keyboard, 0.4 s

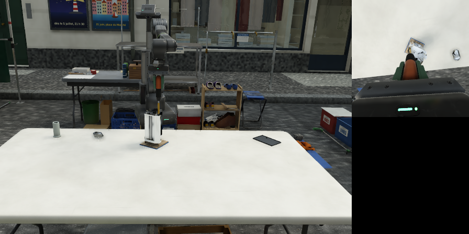R -88 392 1755, 1 100 2, -100 1 2, 30. Base. Camera 1518, 1 31 95, 100 -2 0

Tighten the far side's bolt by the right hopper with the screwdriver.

> x29
